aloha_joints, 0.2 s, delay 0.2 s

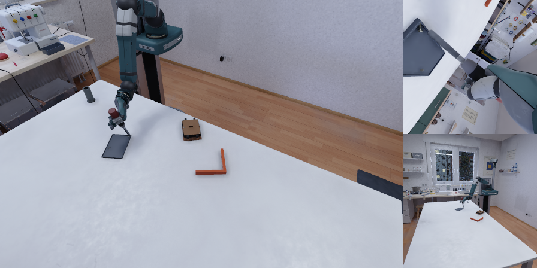R joints 71 60 97 -58 -81, 264 -686 135, -31 -93 -21, 95 -32 3, 0, tips 35 65 102, 20 40 65, 5 40 64. Torso joints 641. Base. Camera 942 -1101 780, -31 63 -71, 89 46 2
[1.238, 1.043, 1.691, -1.012, -1.412, 0.00, 0.035, 0.065, 0.102, 0.020, 0.040, 0.065, 0.005, 0.040, 0.064, 0.641, 0.000, 0.000, 0.000]

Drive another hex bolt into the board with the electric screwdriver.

[1.273, 1.039, 1.547, -0.625, -1.275, 0.00, 0.034, 0.066, 0.102, 0.021, 0.049, 0.059, 0.006, 0.046, 0.059, 0.641, 0.000, 0.000, 0.000]
